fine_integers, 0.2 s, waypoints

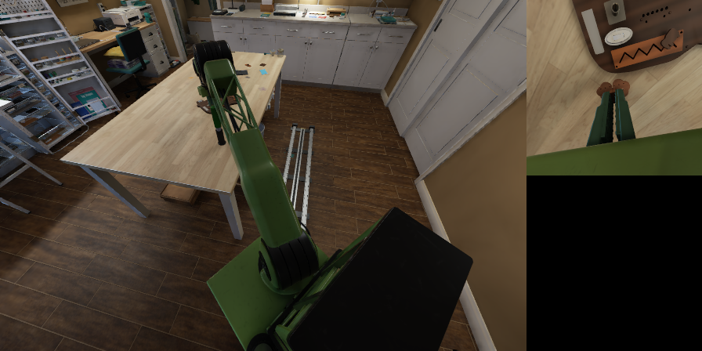R 1076 -316 68, 1 -1 -100, 0 -100 1, 7. Base. Camera -2 145 710, 48 -41 -78, -65 -76 0
107647,-31620,6789,31334,61,168,657,0,0,0

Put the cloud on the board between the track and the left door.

107660,-31562,6866,31352,-54,152,408,3256,-4277,50
